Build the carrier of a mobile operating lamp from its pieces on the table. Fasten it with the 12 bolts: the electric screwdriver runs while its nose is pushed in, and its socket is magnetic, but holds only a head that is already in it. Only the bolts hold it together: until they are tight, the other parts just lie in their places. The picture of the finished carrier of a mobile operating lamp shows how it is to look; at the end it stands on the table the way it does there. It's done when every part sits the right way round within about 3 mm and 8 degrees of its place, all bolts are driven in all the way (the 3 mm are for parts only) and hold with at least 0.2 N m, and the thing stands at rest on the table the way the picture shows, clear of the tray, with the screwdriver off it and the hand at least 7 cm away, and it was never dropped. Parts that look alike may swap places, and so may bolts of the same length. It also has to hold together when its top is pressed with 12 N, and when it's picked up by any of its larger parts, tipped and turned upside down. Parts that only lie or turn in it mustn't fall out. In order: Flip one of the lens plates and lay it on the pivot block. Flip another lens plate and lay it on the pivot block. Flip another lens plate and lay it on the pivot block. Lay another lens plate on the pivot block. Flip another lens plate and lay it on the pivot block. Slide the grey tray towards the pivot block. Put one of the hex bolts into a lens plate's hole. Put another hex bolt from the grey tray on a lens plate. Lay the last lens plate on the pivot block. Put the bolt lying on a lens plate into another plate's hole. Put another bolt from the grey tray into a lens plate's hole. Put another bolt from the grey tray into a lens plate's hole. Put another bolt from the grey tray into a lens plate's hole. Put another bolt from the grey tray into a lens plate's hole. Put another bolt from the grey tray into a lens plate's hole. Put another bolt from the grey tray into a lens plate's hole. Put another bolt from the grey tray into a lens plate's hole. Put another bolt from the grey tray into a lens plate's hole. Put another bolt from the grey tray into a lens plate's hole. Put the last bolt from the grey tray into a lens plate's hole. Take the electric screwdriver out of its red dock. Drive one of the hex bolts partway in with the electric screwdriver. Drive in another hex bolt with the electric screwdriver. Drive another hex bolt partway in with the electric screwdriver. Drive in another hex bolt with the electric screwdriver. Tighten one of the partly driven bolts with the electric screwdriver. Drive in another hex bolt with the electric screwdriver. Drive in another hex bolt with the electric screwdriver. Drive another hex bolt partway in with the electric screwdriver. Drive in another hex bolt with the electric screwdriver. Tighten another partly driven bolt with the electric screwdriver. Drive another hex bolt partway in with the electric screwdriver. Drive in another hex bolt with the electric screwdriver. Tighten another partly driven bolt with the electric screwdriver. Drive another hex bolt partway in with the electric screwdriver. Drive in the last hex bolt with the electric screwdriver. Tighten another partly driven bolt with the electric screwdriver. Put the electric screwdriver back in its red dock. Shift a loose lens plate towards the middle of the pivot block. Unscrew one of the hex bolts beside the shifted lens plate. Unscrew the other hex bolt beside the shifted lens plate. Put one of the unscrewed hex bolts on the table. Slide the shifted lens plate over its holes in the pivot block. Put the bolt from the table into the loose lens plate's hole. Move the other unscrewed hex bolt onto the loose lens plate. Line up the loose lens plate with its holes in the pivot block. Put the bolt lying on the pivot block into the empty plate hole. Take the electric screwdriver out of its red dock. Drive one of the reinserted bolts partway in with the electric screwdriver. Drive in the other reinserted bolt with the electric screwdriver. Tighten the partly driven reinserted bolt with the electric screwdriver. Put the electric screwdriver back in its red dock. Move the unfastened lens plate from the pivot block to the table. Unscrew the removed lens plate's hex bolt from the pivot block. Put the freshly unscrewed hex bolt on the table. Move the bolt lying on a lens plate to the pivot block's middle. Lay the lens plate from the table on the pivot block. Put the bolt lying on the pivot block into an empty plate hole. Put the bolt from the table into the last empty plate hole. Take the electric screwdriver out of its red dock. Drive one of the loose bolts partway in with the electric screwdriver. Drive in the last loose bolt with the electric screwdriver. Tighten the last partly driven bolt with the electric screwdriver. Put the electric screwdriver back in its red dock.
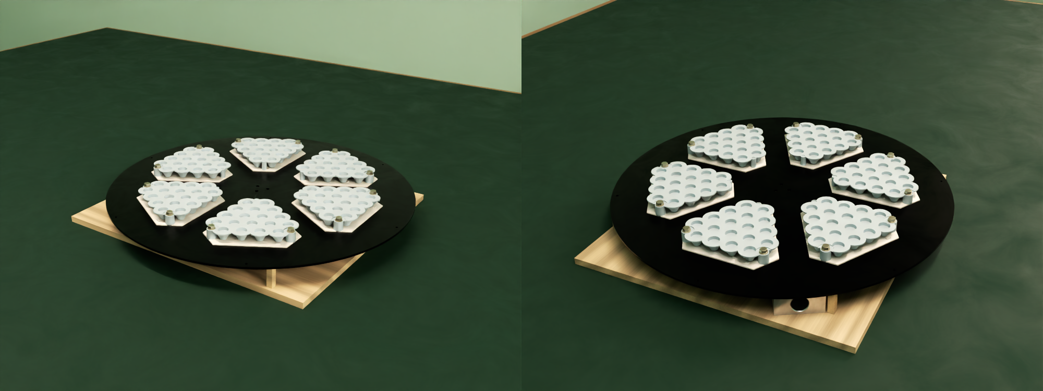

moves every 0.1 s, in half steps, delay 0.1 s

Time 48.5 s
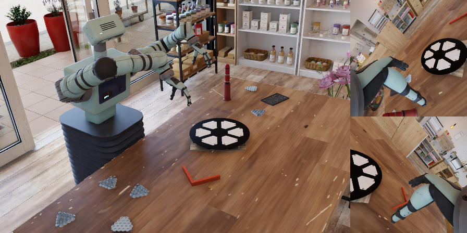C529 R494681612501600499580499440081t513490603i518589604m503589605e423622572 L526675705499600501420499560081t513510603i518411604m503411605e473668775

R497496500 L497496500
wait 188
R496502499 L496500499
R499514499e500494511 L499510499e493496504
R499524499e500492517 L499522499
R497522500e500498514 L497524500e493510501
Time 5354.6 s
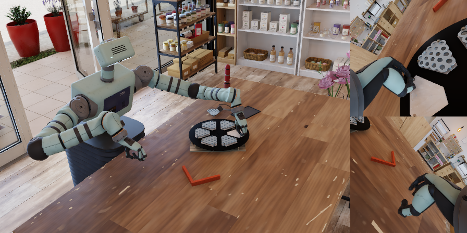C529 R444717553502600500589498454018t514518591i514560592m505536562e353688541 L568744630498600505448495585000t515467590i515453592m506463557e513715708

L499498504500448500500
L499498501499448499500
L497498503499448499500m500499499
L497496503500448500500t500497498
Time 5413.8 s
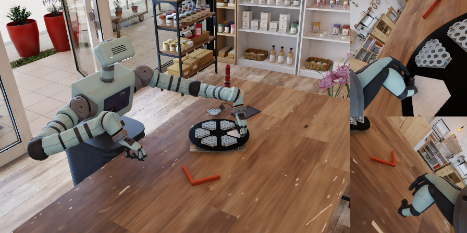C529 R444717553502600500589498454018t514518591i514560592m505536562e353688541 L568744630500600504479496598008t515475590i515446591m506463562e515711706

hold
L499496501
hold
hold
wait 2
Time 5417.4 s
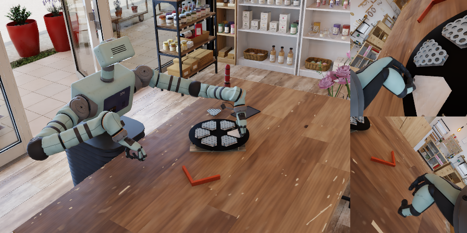C529 R444717553502600500589498454018t514518591i514560592m505536562e353688541 L567744629500600504481496598000t514468590i516454592m506463554e515711706

L499498504500466500500
L497498503500456500500
L497498503500450500500
L497498503500446500500
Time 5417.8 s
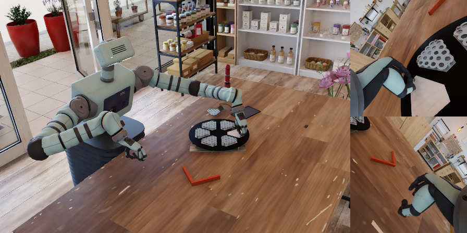C529 R444717553502600500589498454018t514518591i514560592m505536562e353688541 L568744630499600505455496589000t514468590i516454592m506463554e515711710

L497498503500446500500
L497498503500448500500
L497498503500448500500
L497498503500448500500
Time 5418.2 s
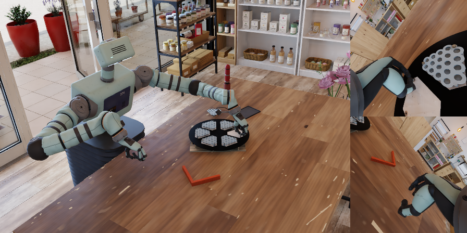C529 R444717553502600500589498454018t514518591i514560592m505536562e353688541 L568744631497600504423495564000t514468590i516454592m506463554e515711710

L496498501499448499500
L496498501499446499500
L496498501500446500500t501497498
L494498500501448499500
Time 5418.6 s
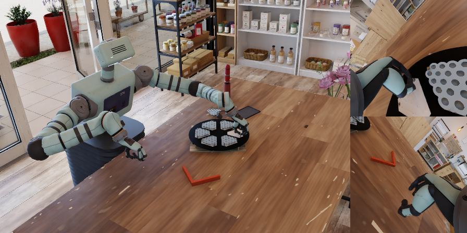C529 R444717553502600500589498454018t514518591i514560592m505536562e353688541 L568744632496600502404496528000t514468590i516454592m506463554e515711705

L494498500501448499500
L496498501500448500500
L496498501500448500500e495494452
L494498500500448500500
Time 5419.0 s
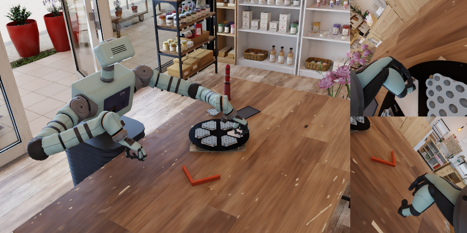C529 R444717553502600500589498454018t514518591i514560592m505536562e353688541 L567744632496600500401496489000t515468590i516455592m506463554e514711697

L494498500500448500500
L494498500500446500500
L494498500500448500500
L496498499501448499500
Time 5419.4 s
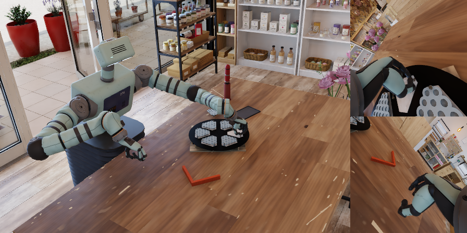C529 R444717553502600500589498454018t514518591i514560592m505536562e353688541 L567744633496600498413496451000t515468590i516455592m506463554e511710686

L496498499501456499500
L494498500500468500500
L496498501500482500500
hold
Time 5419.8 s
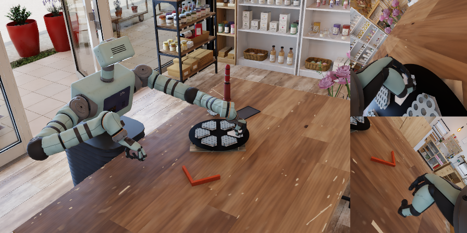C529 R444717553502600500589498454018t514518591i514560592m505536562e353688541 L566744633497600498431496428000t515469590i516454592m506463554e509708678

hold
hold
hold
hold
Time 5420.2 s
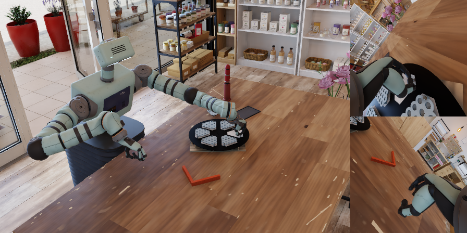C529 R444717553502600500589498454018t514518591i514560592m505536562e353688541 L566744633497600498432496427000t515469590i516454592m506463554e509708677

hold
Lt500498499i500502499
Lt500499500i500501500
Lt500501500i500499500
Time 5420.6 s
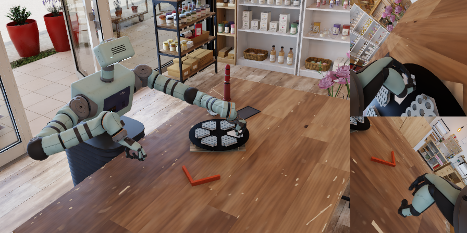C529 R444717553502600500589498454018t514518591i514560592m505536562e353688541 L566744633497600498432497427000t515469590i516454592m506463554e509708677

Lt500502500i500498500
Lt500503500i500498500
Lt500504500i500497500
Lt500505500i499492500m500500502
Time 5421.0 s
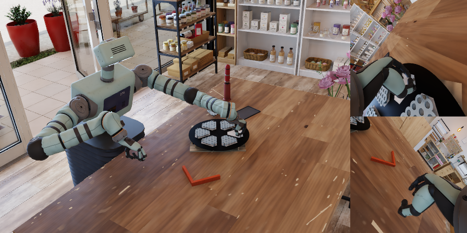C529 R444717553502600500589498454018t514518591i514560592m505536562e353688541 L566744632497600498432496427000t515470590i516453591m506463554e509708677

Li499492500m500500505
Li499495500m500501506
Lt500501501i500499500m499500505
Li500501500m499500504
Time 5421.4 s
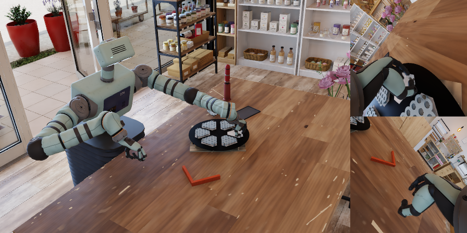C529 R444717553502600500589498454018t514518591i514560592m505536562e353688541 L566744632497600498432496427008t514475590i515445592m506464559e509708677

hold
Lm500500502
hold
hold
hold
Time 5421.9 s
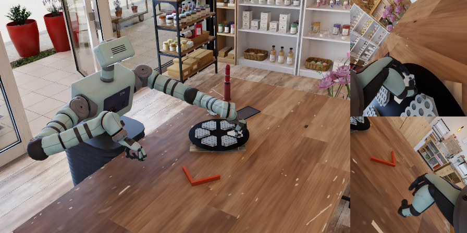C529 R444717553502600500589498454018t514518591i514560592m505536562e353688541 L566744632497600498432496427008t514475591i515446592m505464562e509708677

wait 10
L497496503500512500500
L497496503500528500500
L499496504499548501500
L500496506499564501500
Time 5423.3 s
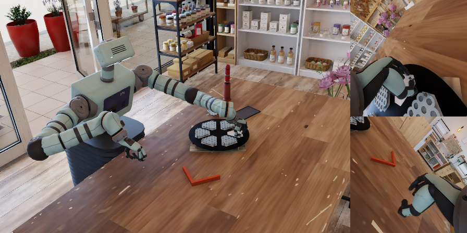C529 R444717553502600500589498454018t514518591i514560592m505536562e353688541 L566744632496600499418496443008t514475591i515446592m505464562e511710684

L497498506500572500500e519504568
L497498503500574500500
L499498501499574501500
L499496501499574501500
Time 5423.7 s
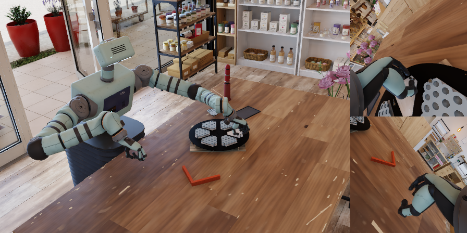C529 R444717553502600500589498454018t514518591i514560592m505536562e353688541 L567745632496600502400496496008t514475591i515446592m505464562e514711699

L500494503499574501500
L500496503499574501500
L501496501499574501500
L501496501499574501500
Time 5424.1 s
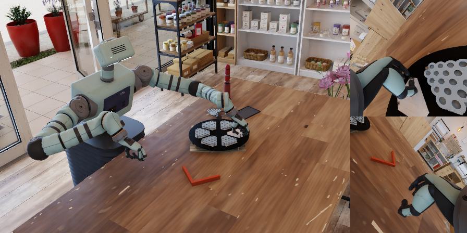C529 R444717553502600500589498454018t514518591i514560592m505536562e353688541 L567744631497600504414495550008t514475591i515446592m505464562e515711709

L501498501497574500500
L500496503497574500500
L499496501499574501500
L500496500499572501500
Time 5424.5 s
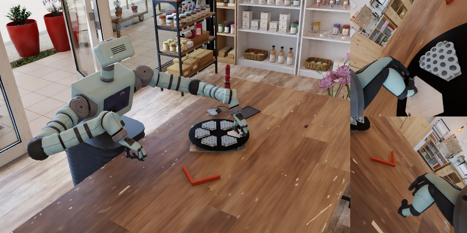C529 R444717553502600500589498454018t514518591i514560592m505536562e353688541 L567745630499600505455495589008t514475591i515446592m505464562e515710710

L500496500499560501500
L497496500500544500500
L499494501499526499500
L497496503
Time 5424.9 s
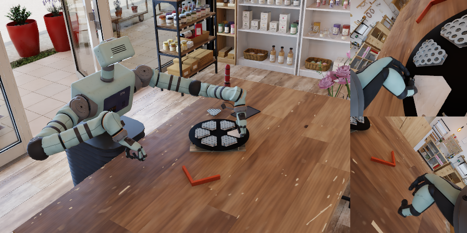C529 R444717553502600500589498454018t514518591i514560592m505536562e353688541 L567744629500600504488496599008t514475591i515446592m505464562e515710704

hold
hold
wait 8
Lt500497500i500504500
Lt500496500i500505500
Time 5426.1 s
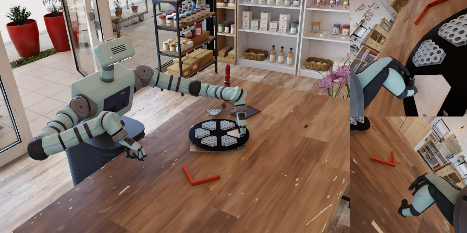C529 R444717553502600500589498454018t514518591i514560592m505536562e353688541 L567744629501600504488496599007t514474591i515447592m505464562e515710705

hold
Li500505500
Lt500498500i500505500
Lt500498500i501505500
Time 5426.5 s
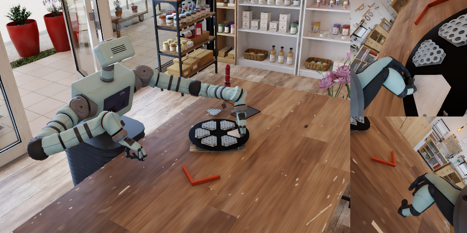C529 R444717553502600500589498454018t514518591i514560592m505536562e353688541 L567744629501600504488496599000t515471591i515452592m505464562e515710705

Lt500497500i501505500
Lt500496499i500500499
Lt500496500
Lt500500499i500502498
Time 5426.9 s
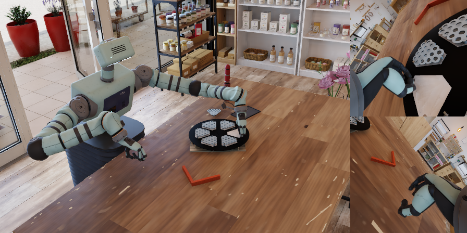C529 R444717553502600500589498454018t514518591i514560592m505536562e353688541 L567744629501600504488496599000t514468591i516453592m505463562e515710705

Lt501499499i501506498m500500499
Lt501498498m500500497
Li501506498
Lt500496498m500500497
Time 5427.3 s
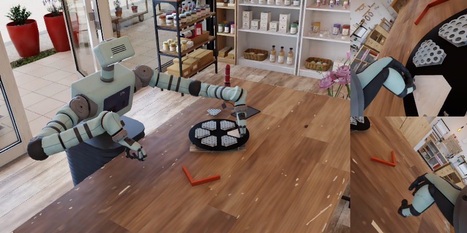C529 R444717553502600500589498454018t514518591i514560592m505536562e353688541 L567744629501600504488496599000t515469591i516455592m505463560e515710704

Lm500500497
L499498504
L499500504m500500497
hold
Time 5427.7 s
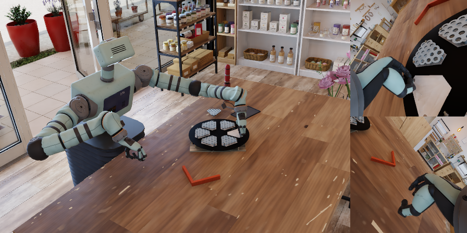C529 R444717553502600500589498454018t514518591i514560592m505536562e353688541 L567744629501600504488496599000t514469591i516455592m505463557e515710704

L499500504500498500500t501496498m500500497
L499500504500486500500
L499500504500474500500m500499498
L499500504500460500500
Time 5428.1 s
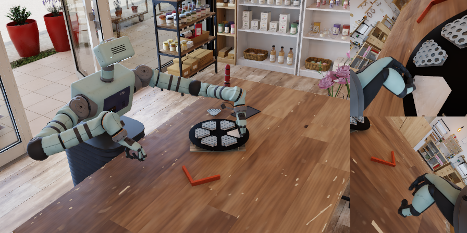C529 R444717553502600500589498454018t514518591i514560592m505536562e353688541 L567744629500600504478496598000t514469591i516455592m505463554e515710707

L499500504500450500500
L499500504500448500500
L499500504500446500500
L499498504500446500500
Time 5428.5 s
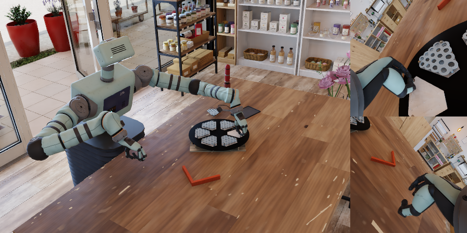C529 R444717553502600500589498454018t514518591i514560592m505536562e353688541 L568744630499600504442496582000t515469590i516455592m505462553e515710711

L499498504500446500500
L497498503500446500500i501505497
L496498504500446500500
L496500504500446500500
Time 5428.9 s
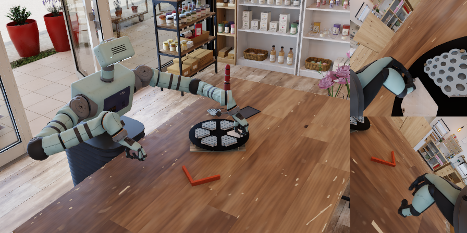C529 R444717553502600500589498454018t514518591i514560592m505536562e353688541 L568744631497600503414495551000t515468590i516455592m505462553e515709710

L496500501500446500500t500497498
L496500501500446500500
L496500501501446499500
L496498501501446499500
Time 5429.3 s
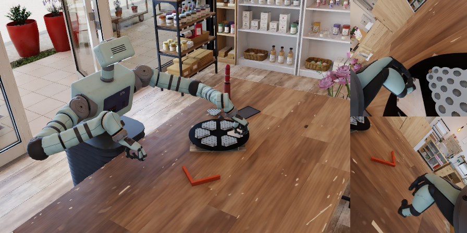C529 R444717553502600500589498454018t514518591i514560592m505536562e353688541 L568744632496600502401496512000t514469590i516455592m505462553e515710703

L497498500500446500500
L497498500500446500500
L494498500501446499500
L494498500501446499500
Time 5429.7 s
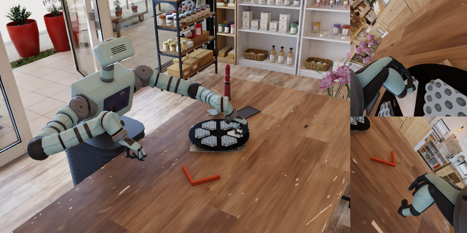C529 R444717553502600500589498454018t514518591i514560592m505536562e353688541 L567744633496600500404496472000t514469590i516455591m505462553e513710694

L496498499500446500500
L496498499500446500500
L494498500500450500500t502496498
L494498500501460499500
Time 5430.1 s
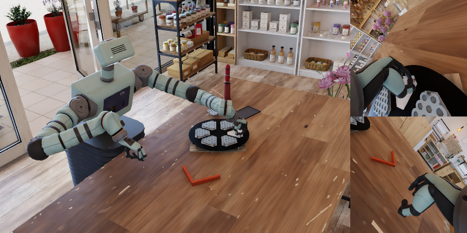C529 R444717553502600500589498454018t514518591i514560592m505536562e353688541 L566744633496600498423495436000t514469590i516455592m505462553e511708682

L497498500501472499500
L497498500500486500500
Lt501496499
hold
